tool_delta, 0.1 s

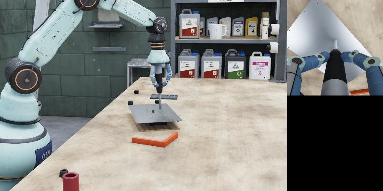R 65 325 1745, 4 100 -2, 42 -4 -91, 24, tips 0 -19 146, 16 10 146, -18 11 146. Base. Camera 1244, 0 21 98, 100 1 0

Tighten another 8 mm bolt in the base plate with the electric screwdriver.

R490492502494509500485t497527484i472483480m534477471 B500500500
